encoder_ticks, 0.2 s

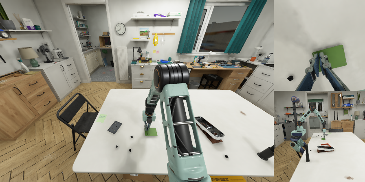R joints -8 40 -2 110 6 30 -1, 492 57 33, 0 3 -100, 4 -100 -3, 5. Torso joints 327. Base. Head 1 33. Camera 9 137 724, 84 1 -54, 1 -100 0
1960,2500,2024,3296,2115,2394,2037,5,327,0,0,2048,2058,2422

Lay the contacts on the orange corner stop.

1985,2478,2023,3292,2111,2422,2016,0,327,0,0,2048,2058,2421
